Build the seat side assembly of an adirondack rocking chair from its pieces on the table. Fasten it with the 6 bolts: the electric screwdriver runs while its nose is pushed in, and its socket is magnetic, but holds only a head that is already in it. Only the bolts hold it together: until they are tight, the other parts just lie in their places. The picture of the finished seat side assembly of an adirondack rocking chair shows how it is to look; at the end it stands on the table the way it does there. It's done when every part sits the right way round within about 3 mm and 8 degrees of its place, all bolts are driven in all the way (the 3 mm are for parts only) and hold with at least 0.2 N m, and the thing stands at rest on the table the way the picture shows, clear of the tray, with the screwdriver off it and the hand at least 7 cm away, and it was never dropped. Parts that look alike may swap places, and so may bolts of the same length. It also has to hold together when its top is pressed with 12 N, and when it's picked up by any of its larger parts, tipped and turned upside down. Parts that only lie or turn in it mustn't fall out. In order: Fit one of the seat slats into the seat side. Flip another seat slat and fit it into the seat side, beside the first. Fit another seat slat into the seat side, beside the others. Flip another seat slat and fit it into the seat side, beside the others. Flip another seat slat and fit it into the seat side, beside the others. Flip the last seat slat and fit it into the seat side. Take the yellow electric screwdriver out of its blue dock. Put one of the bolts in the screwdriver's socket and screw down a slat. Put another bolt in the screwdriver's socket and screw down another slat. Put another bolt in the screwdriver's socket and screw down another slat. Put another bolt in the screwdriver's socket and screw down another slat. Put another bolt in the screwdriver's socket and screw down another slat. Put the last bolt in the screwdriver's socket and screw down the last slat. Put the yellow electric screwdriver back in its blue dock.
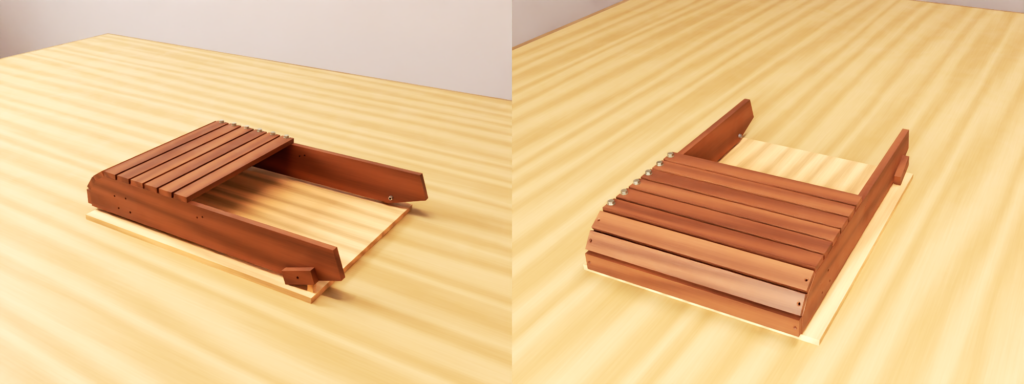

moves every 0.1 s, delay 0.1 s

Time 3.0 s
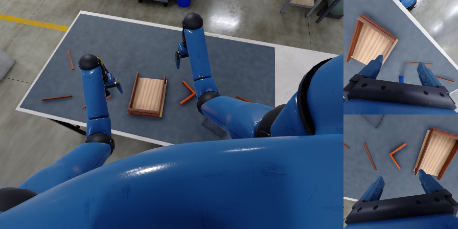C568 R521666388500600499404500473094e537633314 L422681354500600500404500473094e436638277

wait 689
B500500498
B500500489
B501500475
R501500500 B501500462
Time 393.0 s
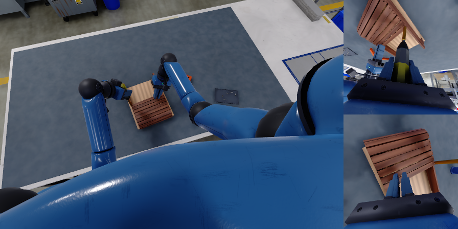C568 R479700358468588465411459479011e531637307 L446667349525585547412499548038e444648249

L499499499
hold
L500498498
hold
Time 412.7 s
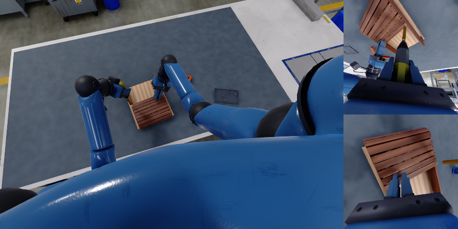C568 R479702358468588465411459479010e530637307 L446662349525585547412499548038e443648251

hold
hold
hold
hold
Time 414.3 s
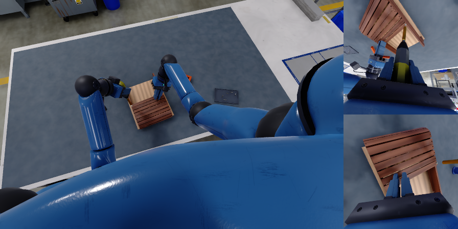C568 R479702358468588465411459479010e530637307 L446662349525585547412499548038e443648251

hold
hold
hold
hold
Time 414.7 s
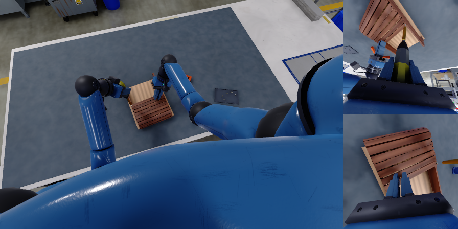C568 R479702358468588465411459479010e530637307 L446662349525585547412499548038e443648251

hold
hold
hold
hold
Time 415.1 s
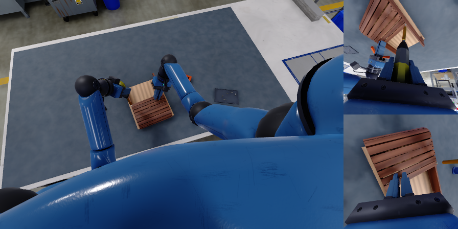C568 R479702358468588465411459479010e530637307 L446662349525585547412499548038e443648251

hold
hold
hold
hold
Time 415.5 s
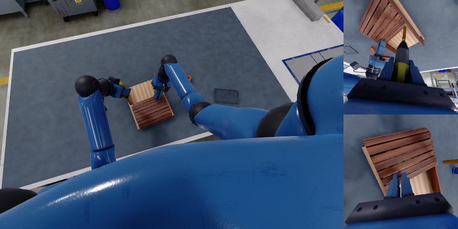C568 R479702358468588465411459479010e530637307 L446662349525585547412499548038e443648251

hold
hold
hold
hold
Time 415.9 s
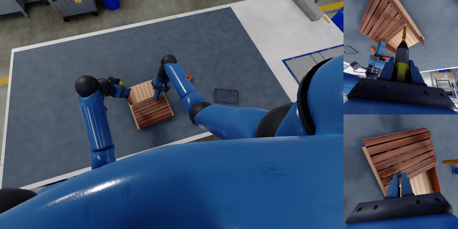C568 R479702358468588465411459479010e530637307 L446662349525585547412499548038e443648251

hold
hold
hold
R500502499 L500498500
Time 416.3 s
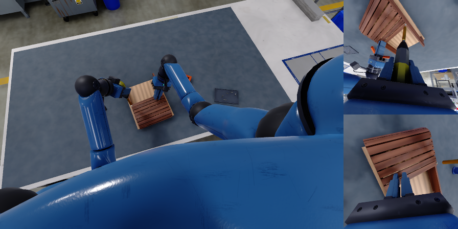C568 R479702358468588465411459479010e530637307 L446662349525585547412499548038e443648251

R501500498 L501495500
R501497499 L505493500501499498500
R503493499501499500500 L512492499502497494500
R508490500503498500500 L522493497503495489500
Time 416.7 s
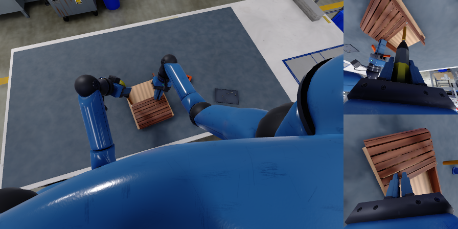C568 R479701358468588465411459479011e531637306 L448660349526584548412501547038e443648251

R516492502504497501500 L534497496504493483500
R524496504506495501500 L543503495504491479500
R534501506508492501500 L547508495504489476500
R541506507509491502500 L548512494502488475500
